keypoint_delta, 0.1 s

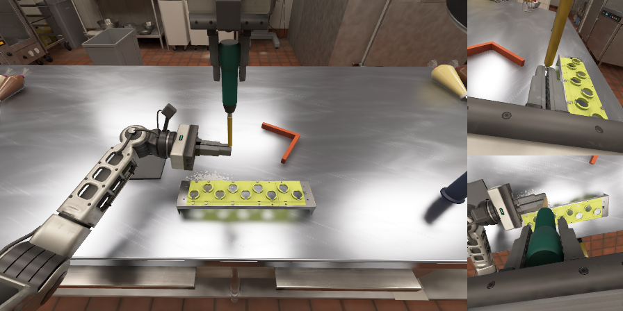R -7 155 363, -1 100 2, 100 1 0, 34. L -17 342 363, 99 12 0, 0 0 -100, 2. Base. Head 0 45. Camera 441, 0 71 71, 100 0 0

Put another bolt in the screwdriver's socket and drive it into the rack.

R500503499510500501491500501 L500500500500499495500499504 B500500500
